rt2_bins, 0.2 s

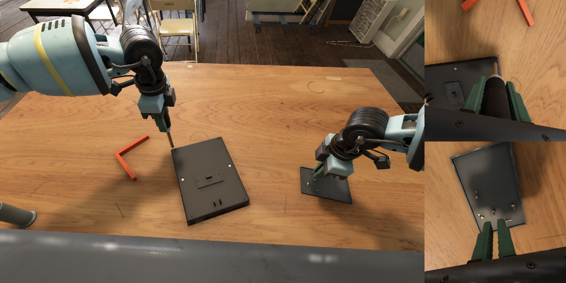R 446 -310 54, -1 0 -100, -97 23 1, 9. L 521 159 170, 0 0 -100, 100 0 0, 31. Base. Head 3 54. Camera 181 4 556, 59 3 -81, 5 -100 0

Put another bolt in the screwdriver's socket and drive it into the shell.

0 128 128 115 127 128 127 233 128 128 128 128 128 128 253 128 128 128 128 128
